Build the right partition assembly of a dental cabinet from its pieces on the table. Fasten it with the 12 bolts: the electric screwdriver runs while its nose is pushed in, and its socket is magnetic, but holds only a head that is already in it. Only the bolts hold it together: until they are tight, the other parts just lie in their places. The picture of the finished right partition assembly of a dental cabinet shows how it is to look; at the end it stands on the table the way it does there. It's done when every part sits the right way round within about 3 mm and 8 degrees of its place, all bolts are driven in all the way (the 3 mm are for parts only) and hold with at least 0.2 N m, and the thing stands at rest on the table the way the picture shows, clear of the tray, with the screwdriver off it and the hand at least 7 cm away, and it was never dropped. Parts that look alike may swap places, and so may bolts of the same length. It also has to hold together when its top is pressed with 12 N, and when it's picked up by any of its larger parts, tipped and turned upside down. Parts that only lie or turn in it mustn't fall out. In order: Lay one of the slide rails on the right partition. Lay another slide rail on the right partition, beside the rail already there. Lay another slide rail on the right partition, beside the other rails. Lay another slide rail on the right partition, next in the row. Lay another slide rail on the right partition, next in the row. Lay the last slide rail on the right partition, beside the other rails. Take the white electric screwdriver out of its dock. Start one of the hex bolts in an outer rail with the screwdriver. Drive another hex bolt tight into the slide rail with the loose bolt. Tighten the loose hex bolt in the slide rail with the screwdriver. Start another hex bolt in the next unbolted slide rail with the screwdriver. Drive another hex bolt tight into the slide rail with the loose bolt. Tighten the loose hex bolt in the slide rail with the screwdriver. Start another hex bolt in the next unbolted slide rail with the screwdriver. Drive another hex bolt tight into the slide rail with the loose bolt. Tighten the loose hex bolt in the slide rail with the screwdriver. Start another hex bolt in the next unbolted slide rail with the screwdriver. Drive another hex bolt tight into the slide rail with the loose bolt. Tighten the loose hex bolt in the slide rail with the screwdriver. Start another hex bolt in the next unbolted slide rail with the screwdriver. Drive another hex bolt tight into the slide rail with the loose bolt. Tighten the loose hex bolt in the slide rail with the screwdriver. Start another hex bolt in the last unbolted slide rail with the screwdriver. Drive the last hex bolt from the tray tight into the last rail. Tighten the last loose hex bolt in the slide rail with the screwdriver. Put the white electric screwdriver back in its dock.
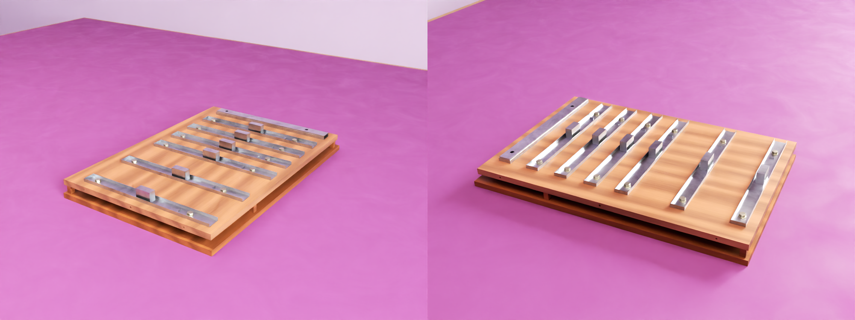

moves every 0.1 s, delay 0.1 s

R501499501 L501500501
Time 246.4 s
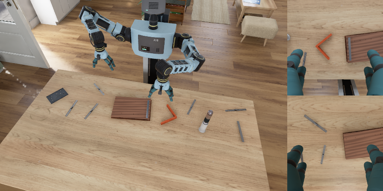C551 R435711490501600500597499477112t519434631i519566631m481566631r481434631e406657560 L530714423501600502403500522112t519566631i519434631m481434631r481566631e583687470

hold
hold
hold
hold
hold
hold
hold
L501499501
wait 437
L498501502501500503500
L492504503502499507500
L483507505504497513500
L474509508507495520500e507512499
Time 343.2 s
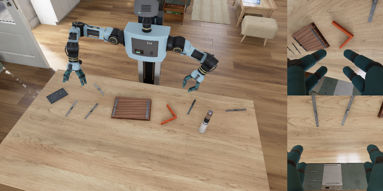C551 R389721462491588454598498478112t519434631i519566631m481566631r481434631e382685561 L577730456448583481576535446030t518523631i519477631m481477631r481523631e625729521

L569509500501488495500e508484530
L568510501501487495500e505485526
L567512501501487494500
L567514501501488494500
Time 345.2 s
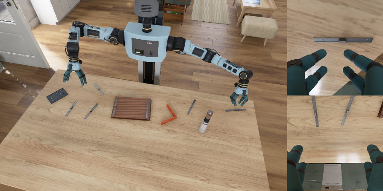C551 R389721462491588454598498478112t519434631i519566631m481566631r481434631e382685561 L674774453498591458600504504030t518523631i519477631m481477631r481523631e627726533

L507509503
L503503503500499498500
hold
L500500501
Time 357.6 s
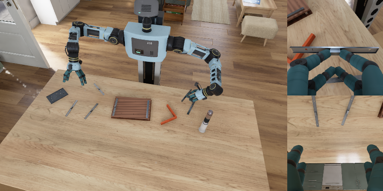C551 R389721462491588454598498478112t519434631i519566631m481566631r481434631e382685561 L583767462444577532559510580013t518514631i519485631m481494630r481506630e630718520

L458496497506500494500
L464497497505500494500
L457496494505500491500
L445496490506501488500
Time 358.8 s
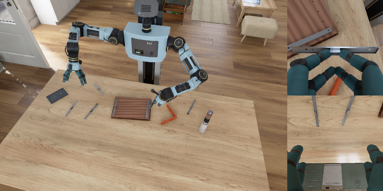C551 R389721462491588454598498478112t519434631i519566631m481566631r481434631e382685561 L525764452488589544552468579013t518514631i519485631m481494630r481506630e595726473

L436497476481490471500e416453466
L438497474477488471500
L443497473473486473500e409458492
L448498473470485475500
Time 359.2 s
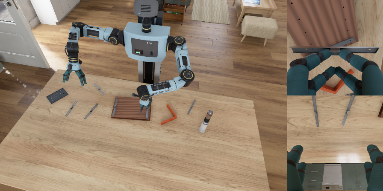C551 R389722462491588454598498478112t519434631i519566631m481566631r481434631e382685561 L504764443517595528532468589013t518514631i519485631m481494630r481506630e567712460

L459498476471487480500
L469499480475489485500
L482499487483493491500
hold
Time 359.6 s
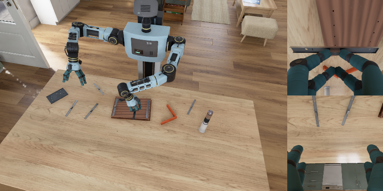C551 R389722462491588454598498478112t519434631i519566631m481566631r481434631e382685561 L490763434540592503512492599013t518514631i519485631m481494630r481506630e541704463

L498500498
hold
hold
hold
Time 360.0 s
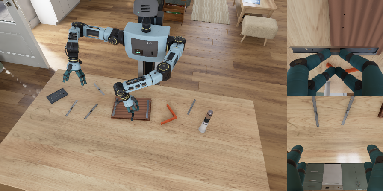C551 R389721462491588454598498478112t519434631i519566631m481566631r481434631e382685561 L488763432543590497509499600013t518514631i519485631m481494630r481506630e536703465

hold
B499497500
B494488500
B486475500
B480463500
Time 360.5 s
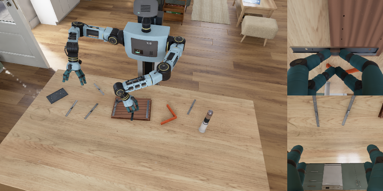C551 R388721463491588454598499478112t519434631i519566631m481566631r481434631e380686563 L486764433543590497509499600013t518514631i519485631m481494630r481506630e534703467

B477456500
B477454500
B479459500
B483468500
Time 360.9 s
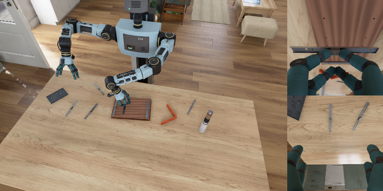C551 R371721478492588454598498478112t519434631i519566631m481566631r481434631e365686576 L470763447543590497509499600013t518514631i519485631m481494630r481506630e518703480

B490481500
hold
hold
hold
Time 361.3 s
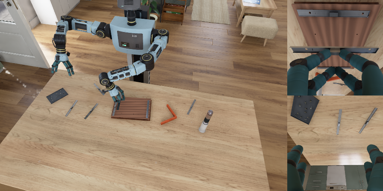C551 R363722485492588454598498478112t519434631i519566631m481566631r481434631e357684582 L462763454543590497509499600013t518514631i519485631m481494630r481506630e511703487

hold
hold
hold
hold
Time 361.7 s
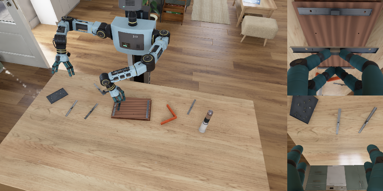C551 R363722484491588454598498478112t519434631i519566631m481566631r481434631e357686583 L462763453543590497509499600013t518514631i519485631m481494630r481506630e511703487

hold
hold
hold
hold
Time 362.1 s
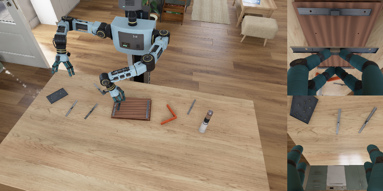C551 R364722484491588454598498478112t519434631i519566631m481566631r481434631e357685583 L463763453543590497509499600013t518514631i519485631m481494630r481506630e511703487

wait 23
Li500512496
hold
hold
hold
hold
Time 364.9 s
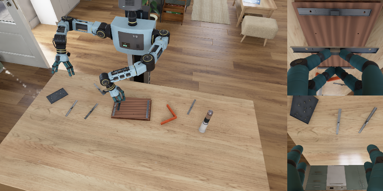C551 R364722484491588454598498478112t519434631i519566631m481566631r481434631e357685583 L462763453543590497509499600012t518514631i519486631m481494630r481506630e511703487

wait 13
L503505501t500494498
L505516501
L507529500500499500500
L509539500
L509539501
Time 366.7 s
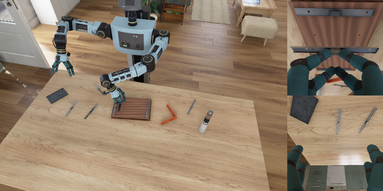C551 R364722484491588454598498478112t519434631i519566631m481566631r481434631e357685583 L463768453543590497509499600013t518515631i519486631m481494630r481506630e511706487

L507532501
L504522501
L502513501
L501508501
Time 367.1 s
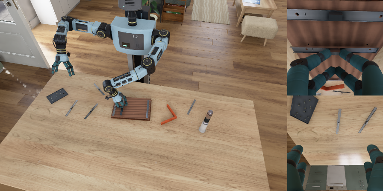C551 R364722484491588454598498478112t519434631i519566631m481566631r481434631e357685583 L465779453543590498508499600013t518515631i519486631m481494630r481506630e511711488

L501505501
L501504501
hold
hold
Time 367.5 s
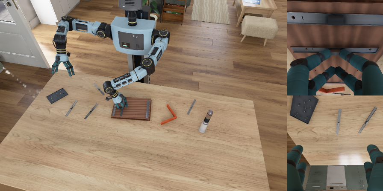C551 R364722484491588454598498478112t519434631i519566631m481566631r481434631e357685583 L465782453543590498508499600013t518515631i519486631m481494630r481506630e511713488

Lt500493497i500508497
hold
Lt500494498
hold
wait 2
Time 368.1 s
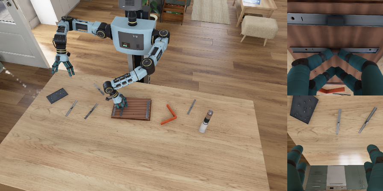C551 R364722484491588454598498478112t519434631i519566631m481566631r481434631e357685583 L465782453543590497508499600007t518512630i519489630m481496629r481505629e511713489

L502499501500499500500
hold
hold
hold
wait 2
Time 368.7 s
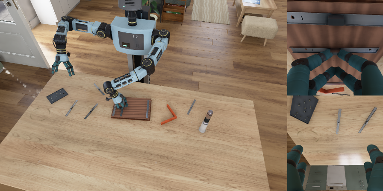C551 R364722484491588454598498478112t519434631i519566631m481566631r481434631e357685583 L466782453543590498507499600007t518511630i519488630m481496629r481505629e511713489

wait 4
L501500501
hold
hold
Lt500496499i500506498m500505498r500495498
Lt500499499i500502499m500502499r500498499
Lt500501500i500499500m500499500r500501500
Lt500503500i500497500m500497500r500503500
Lt500502500i500498500m500498500r500502500
hold
Lt500501500i500497500m500497500r500503500
Li500496500m500498500r500502500
hold
hold
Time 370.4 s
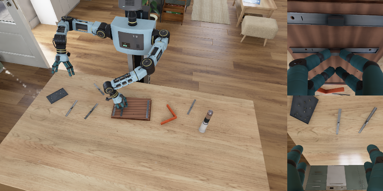C551 R364722484491588454598498478112t519434631i519566631m481566631r481434631e357685583 L465782453543590498507499600013t518515630i519485630m481492630r481509630e510713489

Lt500502500i500496500m500495500r500505500
Lt500503500i500495501m500492501r500508501
L501499501i500494501m500492501r500508501
Lt500502501m500494501r500506501
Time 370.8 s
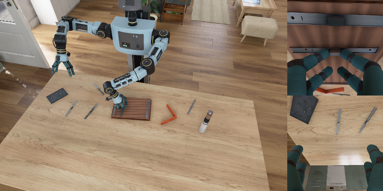C551 R364722484491588454598498478112t519434631i519566631m481566631r481434631e357685583 L465782453543590498507499600020t518517630i519481630m481487630r481514630e510713489

Lt500503501i500493502m500494501r500505501
L501499501i500494501
L501498501t500504500i500493501m500495500r500505500
Li500494501r500504500
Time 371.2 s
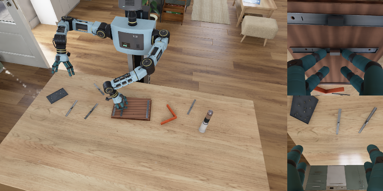C551 R364722484491588454598498478112t519434631i519566631m481566631r481434631e357685583 L465782453543590498507499600028t518520631i519476631m481480631r481519631e510713489

Li500497500
Li500504500
L502499501
hold
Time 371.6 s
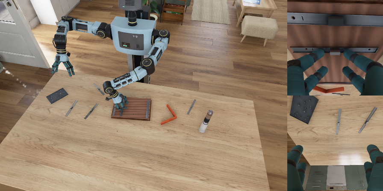C551 R364722484491588454598498478112t519434631i519566631m481566631r481434631e357685583 L465782453543590498507499600033t518522631i519474632m481478631r481522631e510713489

Li500503499
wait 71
L501496501
L501492501
L501487501
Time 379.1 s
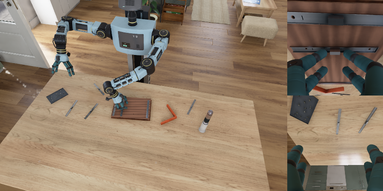C551 R364722484491588454598498478112t519434631i519566631m481566631r481434631e357685583 L465781453543590498507499600028t518522631i519478631m481478631r481522631e511713488

L502485501
L503485501
L504485501500501500500
L513488502500502500500e515491492
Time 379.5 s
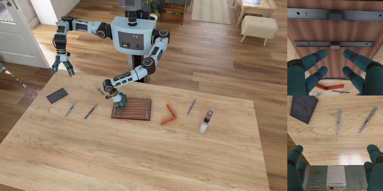C551 R364722484491588454598498478112t519434631i519566631m481566631r481434631e357685583 L466777453543590498507499600028t518522631i519478631m481478631r481522631e512711487

L525492502500504500500t500501500i500499500
L541496502500506500500
L555499503500507500500
L564500503500507500500
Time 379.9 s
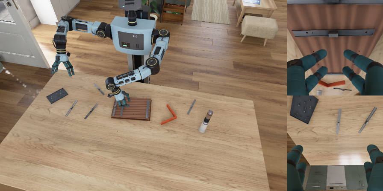C551 R363722484492588454598498478112t519434631i519566631m481566631r481434631e357685583 L472774454543590495511500599030t518523631i519477631m481478631r481522631e521708484

L568500504501507500500e568494494
L570500504501506500500
L571501505501506499500
L571501505501506499500
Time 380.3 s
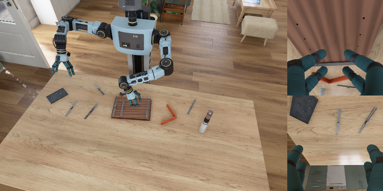C551 R364722484492588454598498478112t519434631i519566631m481566631r481434631e357686583 L493774454541591491520500598030t518523631i519477631m481478631r481522631e544707481

L572501504501506499500
L571501504501505499500e561491521
L571501504500505499500
L570501505500505500500
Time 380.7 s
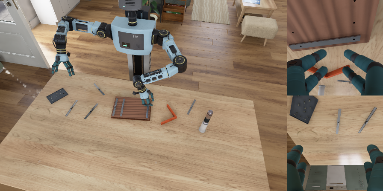C551 R364722484492588454598498478112t519434631i519566631m481566631r481434631e357686583 L516775455541591489527500596030t518523631i519477631m481478631r481522631e566705486

L570500504500505500500
L570500504500505500500
L570501504500506499500
L569501505500506499500
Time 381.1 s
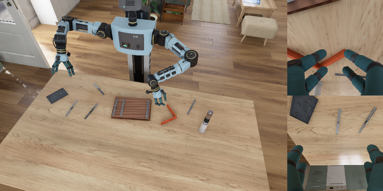C551 R364721484492588454598498478112t519434631i519566631m481566631r481434631e357686583 L539775456540591486533500595030t518523631i519477631m481478631r481523631e585702497

L569502505500506499500
L568502505500506499500
L569502504500506499500
L568503504500507499500
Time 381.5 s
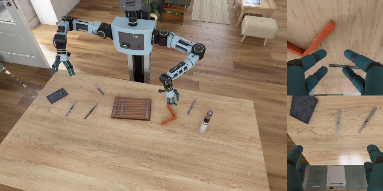C551 R364721484491588454598498478112t519434631i519566631m481566631r481434631e357686583 L562776458539591483539500592030t518523631i519477631m481478631r481523631e599701514

L568503503500507500500
L562503503500507500500
L552502503499507499500
L536501503499506499500
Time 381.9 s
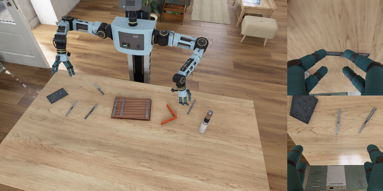C551 R364721484491588454598498478112t519434631i519566631m481566631r481434631e357685582 L584777458537591480547500588030t518523631i519477631m481478631r481523631e605699529

hold
hold
L502499501500500500500
hold
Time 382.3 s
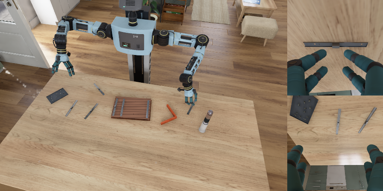C551 R364721484491588454598498478112t519434631i519566631m481566631r481434631e357685582 L593777459537590478551500586030t518523631i519477631m481478631r481523631e607698535

hold
hold
hold
hold
hold
hold
L500500501
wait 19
L501501500
L506507497
L511514494
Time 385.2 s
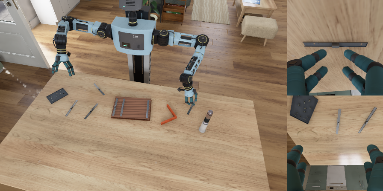C551 R364721484491588454598498478112t519434631i519566631m481566631r481434631e357685582 L593777459537590478551500586030t518523631i519477631m481478631r481523631e607698535

L513519493
L511520495
L507518497
L504513500
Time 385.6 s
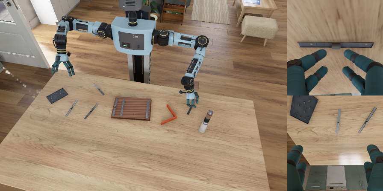C551 R364721484491588454598498478112t519434631i519566631m481566631r481434631e357685582 L597783457537591478551500586030t518523631i519477631m481478631r481523631e606699532

L501509501
L500507501
hold
hold
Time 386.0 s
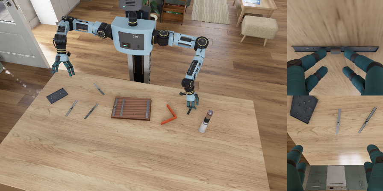C551 R364721484491588454598498478112t519434631i519566631m481566631r481434631e357685582 L598787456537590478551500586030t518523631i519477631m481478631r481523631e606699531

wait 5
Lt500499500
hold
hold
hold
Lt501500500
hold
hold
hold
L501501501
Lt500501500
hold
hold
L500500500
Lt499501501
hold
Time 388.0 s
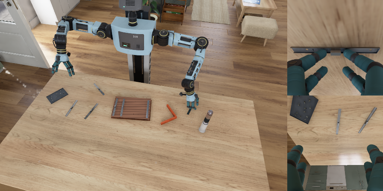C551 R364721484491588454598498478112t519434631i519566631m481566631r481434631e357685582 L598788456537591478551500586029t519523631i519477631m481478631r481523631e606699530

Lt499501501
hold
Lt500501500
hold
Lt500496500i500503500m500503500r500497500
Lt500495500i500504500m500504500r500495500
Lt500494500m500504500
Lt500494499i500504500m500504500r500495500
Lt500494500i500504500m500504500r500495500
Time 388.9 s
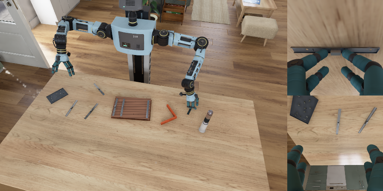C551 R364721484491588454598498478112t519434631i519566631m481566631r481434631e357685582 L598788456537590478551500586023t518519631i519480631m481481631r481519631e606699530

Lt500495500i500504500m500504500r500495500
Lt501501500i500504500m500504500r500495500
Li500504500m500504500r500495500
Li500499500m500504500r500495500
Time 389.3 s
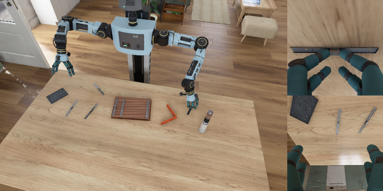C551 R364721484491588454598498478112t519434631i519566631m481566631r481434631e357685582 L598787456537590478551500586016t518515631i519483631m481485631r481514631e606699530

Lm500504500r500495500
Lm500504500r500495500
Lm500504500r500495500
Lm500504500r500496500
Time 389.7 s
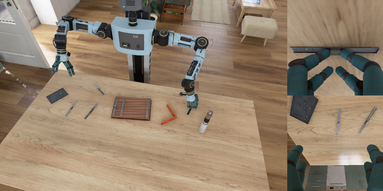C551 R364721484491588454598498478112t519434631i519566631m481566631r481434631e357685582 L598788456537590478551500586017t519517631i519483631m481489631r481508631e606699530

Lt500497499i500504499m500503499r500497498
Lt500494498i500510497m500508496r500492496
Lt500493498i500511497m500508496r500491495
Li500509497r500492496
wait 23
L500496501
L500491501
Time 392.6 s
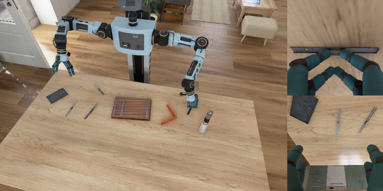C551 R364721484491588454598498478112t519434631i519566631m481566631r481434631e357685582 L598788456537590478551500586013t519515630i519485630m481493630r481505630e606699530

L500487501
L500485501
L499484501
L498485501500499499500
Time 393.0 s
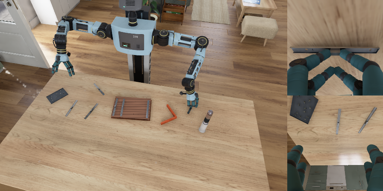C551 R364721484491588454598498478112t519434631i519566631m481566631r481434631e357685582 L598784456537590478551500586013t519515630i519485630m481493630r481505630e606699532

L489487501500498499500
L477490500500496500500
L460492499500494500500
L447493499500493500500
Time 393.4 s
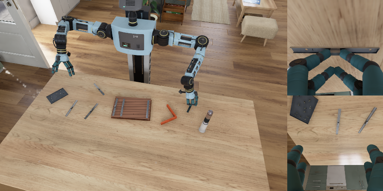C551 R364721484491588454598498478112t519434631i519566631m481566631r481434631e357685582 L595780456538590479549500587013t519515630i519485630m481493630r481505630e606699532

L438494499500493500500e486503462
L436494499500493500500
L435495499500493500500e478501455
L435496499500494501500
